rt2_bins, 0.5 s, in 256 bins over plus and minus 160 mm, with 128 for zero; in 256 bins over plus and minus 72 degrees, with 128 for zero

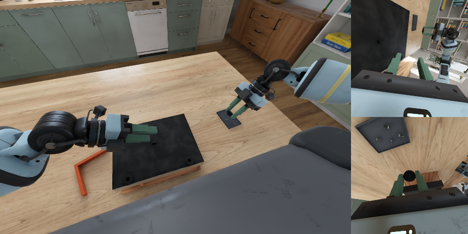R 437 -364 117, 0 51 -86, -100 0 0, 31. L 388 -7 207, -2 -86 -51, -12 -50 86, 44. Base. Head -18 53. Camera 183 -23 546, 57 -19 -80, -32 -95 0

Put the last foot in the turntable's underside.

0 127 213 156 159 128 128 189 160 172 154 81 139 129 153 128 128 128 128 128
